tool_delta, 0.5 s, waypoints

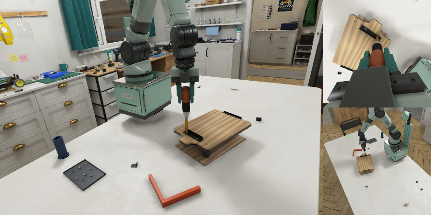R 69 281 683, 0 100 0, -99 0 15, 34. Camera 517, -3 41 91, 100 8 0

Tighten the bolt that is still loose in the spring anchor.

R500500499499500500466
